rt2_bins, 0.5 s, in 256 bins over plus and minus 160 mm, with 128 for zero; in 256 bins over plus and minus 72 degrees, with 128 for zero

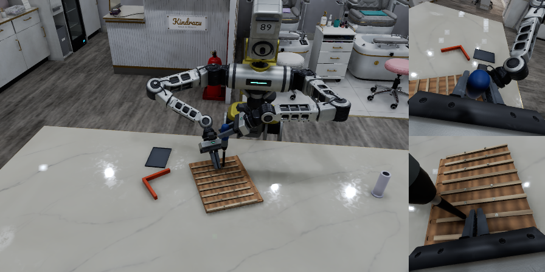R 410 -155 32, 61 34 -72, 49 -87 0, 4. L 400 -143 208, 3 -85 -52, -100 -3 0, 34. Base. Camera 1492 -57 940, -82 -12 -57, -15 99 0

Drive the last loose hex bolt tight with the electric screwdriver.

0 128 128 128 128 128 128 239 127 126 128 128 128 128 254 128 128 128
